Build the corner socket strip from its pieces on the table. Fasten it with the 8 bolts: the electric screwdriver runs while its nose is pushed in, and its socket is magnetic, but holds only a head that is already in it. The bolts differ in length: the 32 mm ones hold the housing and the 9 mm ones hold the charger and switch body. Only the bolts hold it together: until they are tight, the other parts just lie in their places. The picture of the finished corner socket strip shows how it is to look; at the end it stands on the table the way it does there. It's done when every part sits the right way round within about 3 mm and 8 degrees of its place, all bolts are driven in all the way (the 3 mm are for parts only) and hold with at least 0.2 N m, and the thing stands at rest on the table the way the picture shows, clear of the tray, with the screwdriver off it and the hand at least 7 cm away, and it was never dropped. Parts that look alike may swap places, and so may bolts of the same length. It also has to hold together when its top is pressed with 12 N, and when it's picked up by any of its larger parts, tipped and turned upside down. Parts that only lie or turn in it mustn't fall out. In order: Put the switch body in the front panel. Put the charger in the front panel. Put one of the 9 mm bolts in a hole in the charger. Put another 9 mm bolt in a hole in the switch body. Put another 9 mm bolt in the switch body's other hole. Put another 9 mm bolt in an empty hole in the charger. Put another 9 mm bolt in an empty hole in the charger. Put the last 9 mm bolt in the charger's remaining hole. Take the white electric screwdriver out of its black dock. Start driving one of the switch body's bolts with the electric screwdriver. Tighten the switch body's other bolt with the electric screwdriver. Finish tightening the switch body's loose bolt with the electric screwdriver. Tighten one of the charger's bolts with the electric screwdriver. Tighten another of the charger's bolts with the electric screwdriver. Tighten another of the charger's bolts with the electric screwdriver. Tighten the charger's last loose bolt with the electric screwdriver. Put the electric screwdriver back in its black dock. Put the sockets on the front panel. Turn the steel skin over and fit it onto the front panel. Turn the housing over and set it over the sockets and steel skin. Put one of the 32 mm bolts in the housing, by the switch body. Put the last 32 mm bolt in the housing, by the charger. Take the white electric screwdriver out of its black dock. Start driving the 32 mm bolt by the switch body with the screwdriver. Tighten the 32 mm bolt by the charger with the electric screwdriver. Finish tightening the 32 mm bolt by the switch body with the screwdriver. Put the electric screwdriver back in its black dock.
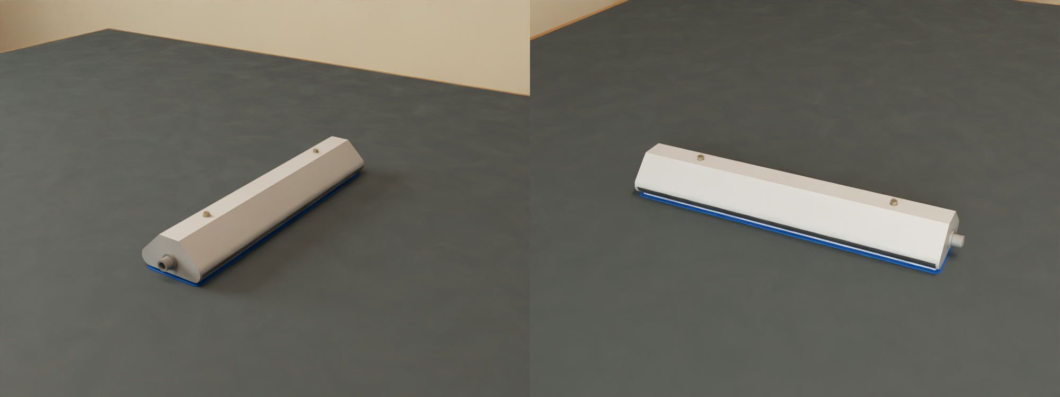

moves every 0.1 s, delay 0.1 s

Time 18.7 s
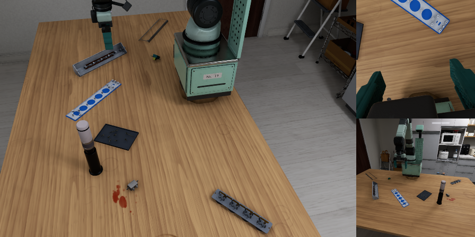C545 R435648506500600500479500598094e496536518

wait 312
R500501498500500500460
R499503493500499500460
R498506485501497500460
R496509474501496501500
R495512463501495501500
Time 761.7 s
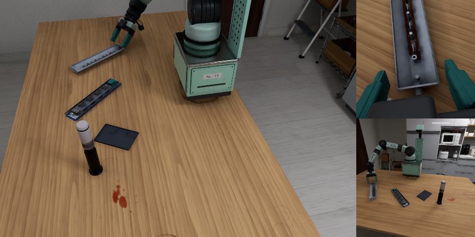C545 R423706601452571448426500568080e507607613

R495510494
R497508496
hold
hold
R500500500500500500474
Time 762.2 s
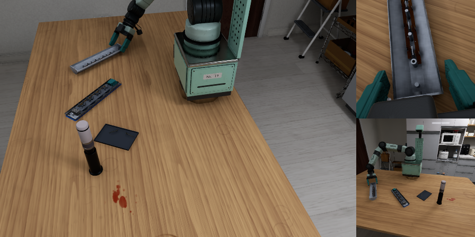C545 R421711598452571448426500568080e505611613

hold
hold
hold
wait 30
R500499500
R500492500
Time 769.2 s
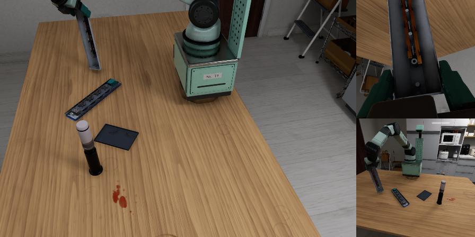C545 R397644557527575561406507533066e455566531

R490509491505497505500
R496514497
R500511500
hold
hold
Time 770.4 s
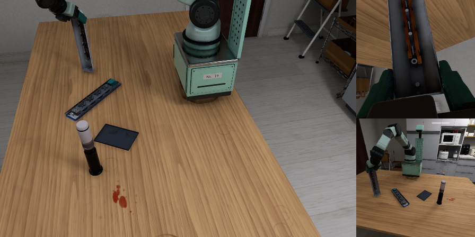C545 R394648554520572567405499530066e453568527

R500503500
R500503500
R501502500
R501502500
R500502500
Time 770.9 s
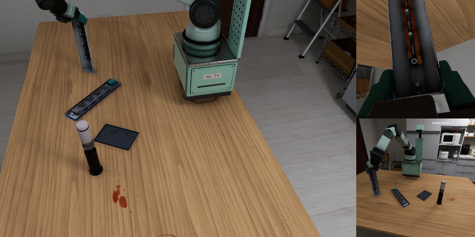C545 R394650555520571567405499530066e453569527

R499502500
R499502500
R500500500
hold
hold
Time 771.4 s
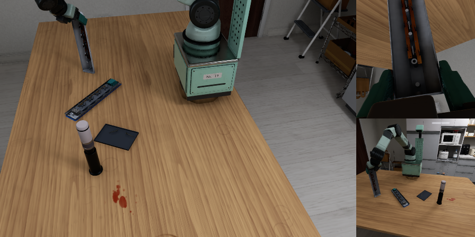C545 R394650555520571567405499530066e453569527

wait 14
R500500500500500500528
hold
hold
hold
hold
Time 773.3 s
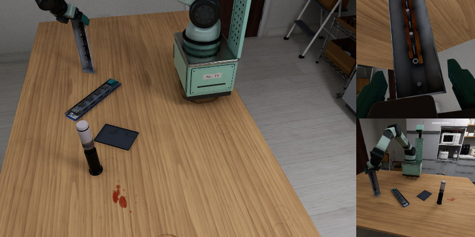C545 R394650555520571567405499530094e453569527

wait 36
R500500500499500500500
R500500500496500501500
R499500500492500502500
R500501500489500503500
R500501500486500504500
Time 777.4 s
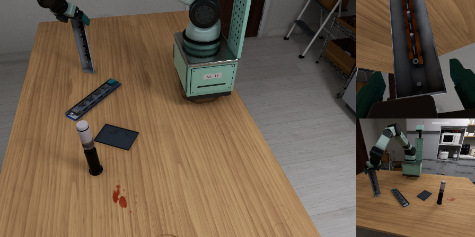C545 R394650555519576563405499530094e454568529

R500501500483500505500
R500500500482501506500
R500500500482501505500
R500499501482501505500
R500499500482502506500
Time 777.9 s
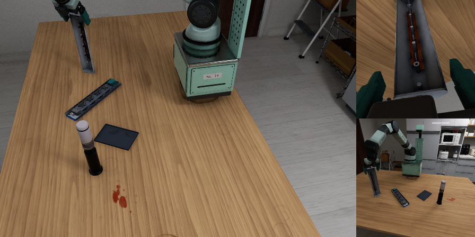C545 R394651555512592537405499531094e460562540

R499498500482505506500
R499498500484508506500
R499498501486511505500
R500499501489514504500
R500500501492517503500
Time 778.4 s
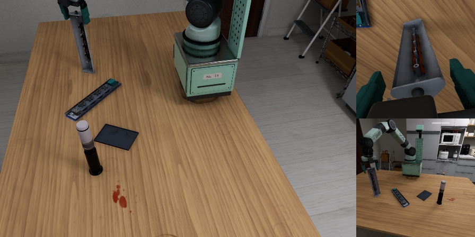C545 R393650555503600508409500541094e467559551

R500500499496518502500
R501500499498519501500
R501500499499519500500
R500500500499519500500
R500499500500518500500
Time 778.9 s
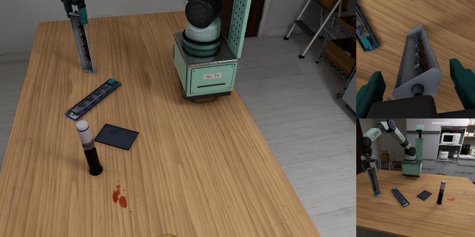C545 R394650555500600499428501570094e468558552

R500500501500519500500
R500500500500519500500
R500500500500519500500
R499500500500518499500
R499500500500518499500
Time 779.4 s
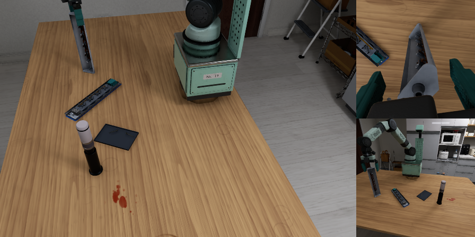C545 R394650555500600499457501590094e468557549

R500500500500518500500
R500500500500519500500
R500500499500519500500
R500500499500519500500
R500500501500519500500
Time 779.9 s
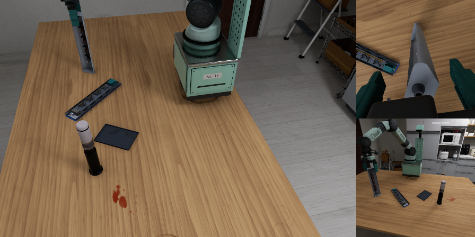C545 R393650554500600499490501600094e467557546

R500500500500519500500
R500500500500518500500
R501500500500519499500e500500499
R500500500500518499500
R500500500500518500500
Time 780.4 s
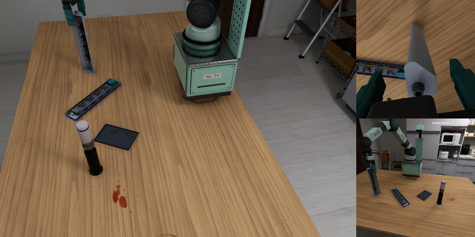C545 R394650555500600499526501597094e467556544

R500501500500519500500
R500500501499519500500
R500500500499518500500
R500500500500519500500
R500500500500519500500
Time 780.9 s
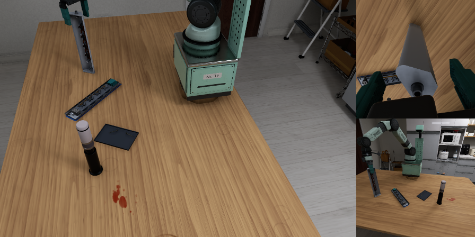C545 R394650555500600498558502582094e466556542

R500500500500519500500
R500500499500518499500
R500500500500519499500
R500500500500519500500
R500500500500518500500
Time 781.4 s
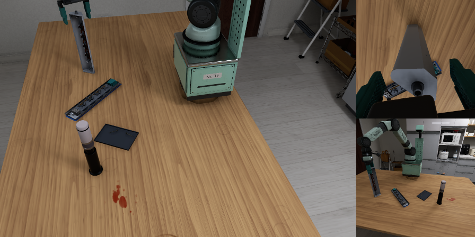C545 R394650555500600498583501556094e466556539

R499500501500518500500
R499500500500518500500
R500500500500519500500
R501500500499519500500
R501500500498519500500
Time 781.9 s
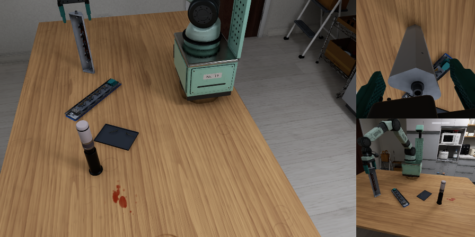C545 R393650555499600498597501525094e465556537

R500501499497518500500
R499501500495518500500
R499501500492517500500
R500502500490515501500
R500502499487513502500
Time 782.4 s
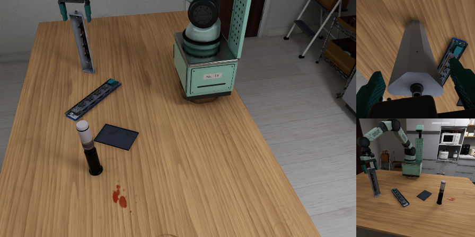C545 R393650555498600491600502490094e465557537

R500502499485510502500
R500502499484508503500
R500502498482506504500
R500501499482504505500
R500501499482502505500
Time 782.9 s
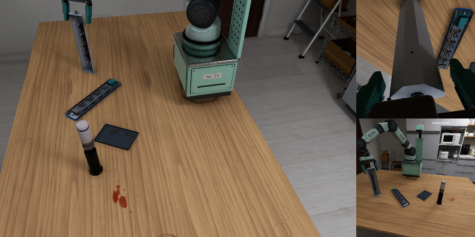C545 R393651554489593465596501472094e466558548

R500501499481501505500
R499500500481500506500
R500500501482500506500
R500500501482500506500
R500500501482500506500
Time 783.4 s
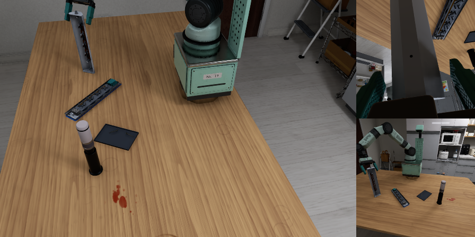C545 R393652554479574437595501470094e468564562

R500499500482500505500
R500499500481500505500
R500499501481500505500
R501499501482500506500e503525526
R501499501482501506500
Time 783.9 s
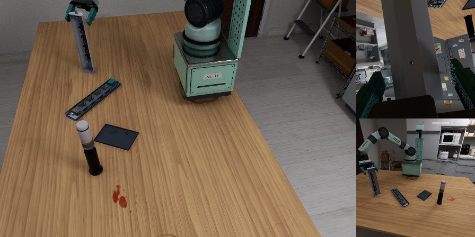C545 R393651554473546416595500470094e468575576

R501499502482501505500
R500499502482500505500
R500499503482500505500
R501500503484500505500
R501500503488500504500
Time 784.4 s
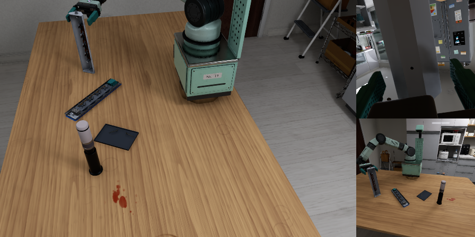C545 R393651555469513406595500469094e469590587

R500499502491500503500
R500499501495500502500
hold
R500500500499500500500
hold
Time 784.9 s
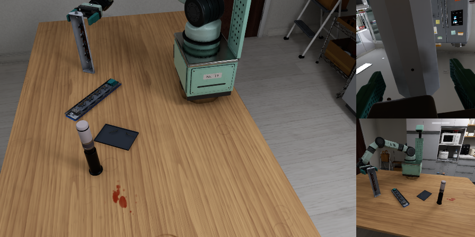C545 R394650556469499405595501469094e469597591

hold
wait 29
R499500499
R497499496501501500500
R496498495
R498498496
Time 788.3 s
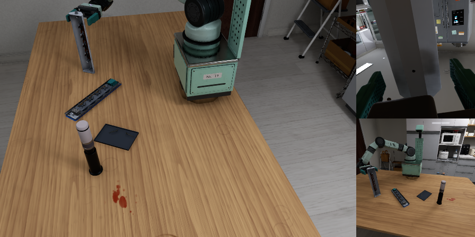C545 R393650555468499405595500468094e469597590

hold
hold
R500500501500500501461
hold
R500500500
hold
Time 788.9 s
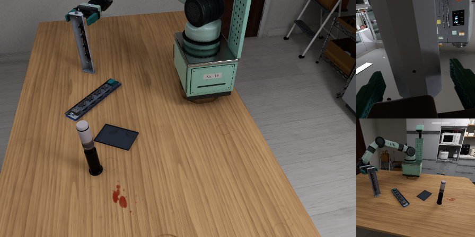C545 R393650554468499405595501468087e469596590

hold
hold
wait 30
R500495500
R500486500
R500484494502500497500
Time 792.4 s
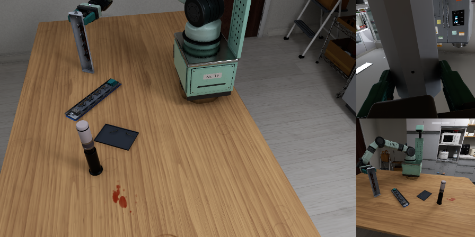C545 R393649554468499405595501468066e469596590

R500490484505498493500
R500498475507496490500
R499507470509495487500
R499512468511495486500
R502514467511495486500
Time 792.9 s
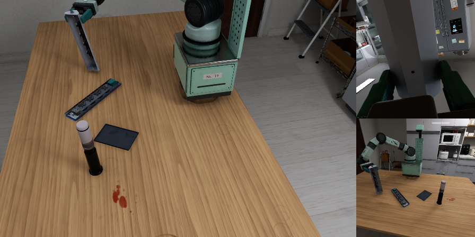C545 R392646545473512404596490472066e467586583

R503514467511495485500
R502513468511495485500
R501513467511495486500
R501513466512496487500
R502515467514496487500
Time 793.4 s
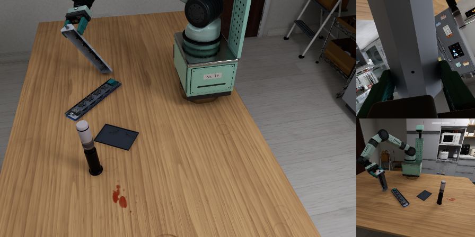C545 R393653527489536407592470477066e460579569

R503516470515496488500
R504517472515497490500
R504519472516498491500
R505520474516498492500
R507521475517498492500
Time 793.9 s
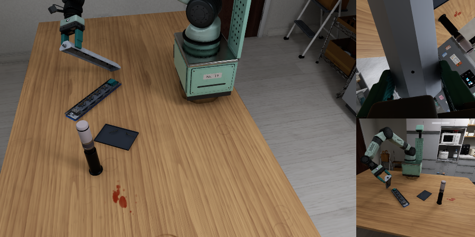C545 R395663511504560420586457472066e454574551

R507521477518498493500
R506521477519498495500
R504522477519499497500
R503523476519499498500
R502524477519500500500
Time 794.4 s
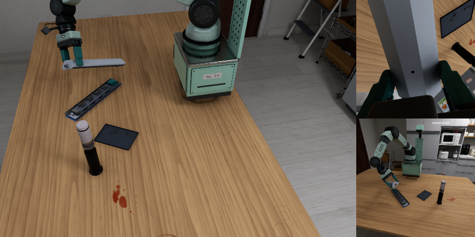C545 R398674498515582444582459461066e451573531

R500526475519500502500
R499527476518500504500
R498527476518500506500
R496527476518500508500
R494526477517500508500
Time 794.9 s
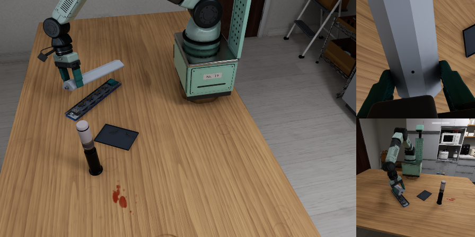C545 R397688485511596475583477450066e450576506

R494526480515500507500
R495526484512500506500
R497523490508500504500
R500519495504500502500
R501512499
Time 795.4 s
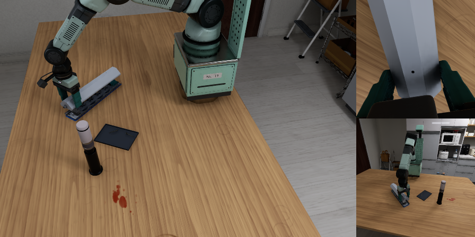C545 R394702475499600499585500447066e453587485

R501505500
hold
hold
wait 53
R500502501
R500508501501500500500
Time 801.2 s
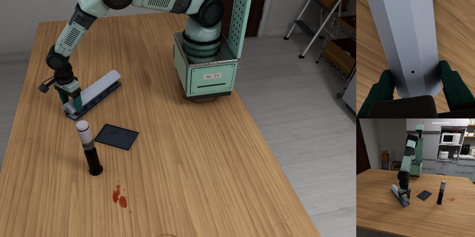C545 R395705475499600500585501447066e453589484

R501516502
R501515502501500500500
R500508502
hold
hold
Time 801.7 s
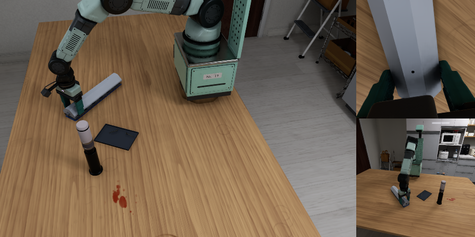C545 R395711476498600500585502447066e451593484

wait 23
R500500499500500499500
R500500499499500498500
hold
hold
hold
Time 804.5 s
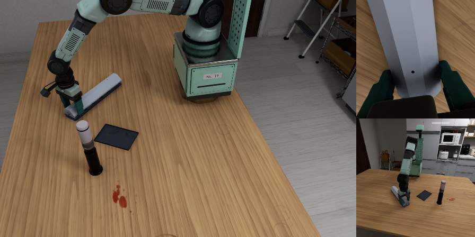C545 R395711476500600499585500447066e451593484

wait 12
R500500500
R500502501
R500503501
hold
hold
hold
hold
hold
hold
R500500500
hold
hold
hold
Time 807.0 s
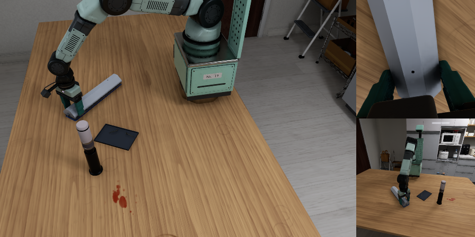C545 R395712476500600499585500447066e450594484

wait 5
R500501500
R500503499
R500505499
R500505500
R500504501
hold
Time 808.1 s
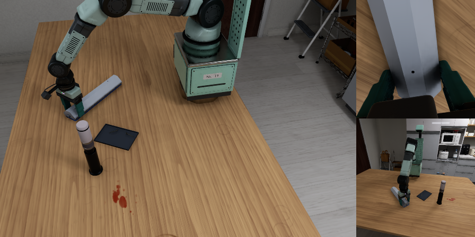C545 R395714476500600500585500447066e450595484

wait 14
R499501500
R499502500
R499503500
hold
hold
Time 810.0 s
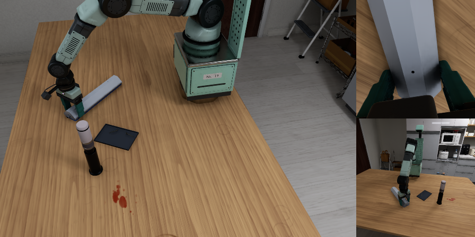C545 R395714476501600499585499447066e450596484

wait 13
R500502501
R499500500
R499500500500500501514
R499500500500500501509
hold
hold
hold
hold
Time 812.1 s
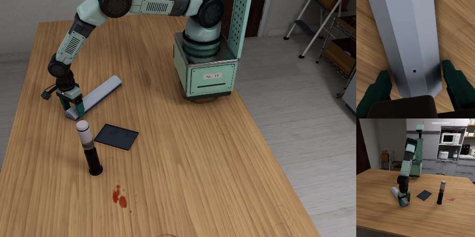C545 R394714476500600499585500447075e450596484

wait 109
R500499500
R500492500
R500484500500500500460
R498476501501497501460
R496471502503493502460
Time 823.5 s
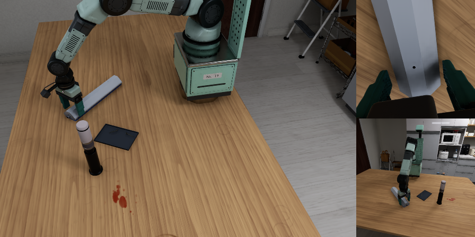C545 R394711476500600499585500447075e451593484

R493477502505488504460
R491487503506485505460
R490493504506484505469
R490496503506483505500
R490496503506483505500
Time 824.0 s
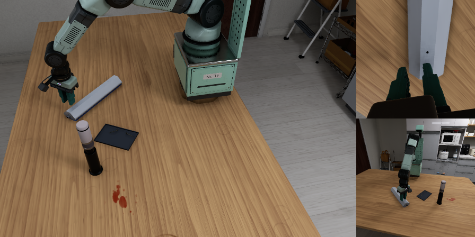C545 R391701477492599507594510467015e454587482

R490496504506483505500
R491496503506483506500
R491496502506483506500
R491496501506483505500
R491496501506483505500
